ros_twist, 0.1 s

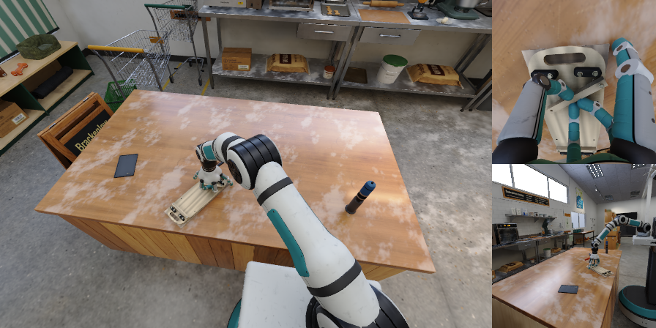R 550 446 20, 1 5 -100, -100 1 -1, 11, tips 0 -14 132, 90 -29 145, 8 10 133, -8 10 133, -92 -30 144. Base. Camera 18 201 900, 61 9 -78, 15 -99 0

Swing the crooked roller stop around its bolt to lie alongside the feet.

twist: {linear: {x: 0.010, y: 0.000, z: -0.004}, angular: {x: -0.01, y: 0.01, z: -0.26}}
gripper: {position: 0.000}
thumb: {thumb_x: 0.000, thumb_y: 0.000, thumb_z: 0.000}
index: {index_x: 0.000, index_y: 0.000, index_z: 0.000}
middle: {middle_x: 0.000, middle_y: 0.000, middle_z: 0.000}
ring: {ring_x: 0.000, ring_y: 0.000, ring_z: 0.000}
little: {little_x: 0.000, little_y: 0.000, little_z: 0.000}
cmd_vel: {linear: {x: 0.000, y: 0.000}, angular: {z: 0.00}}
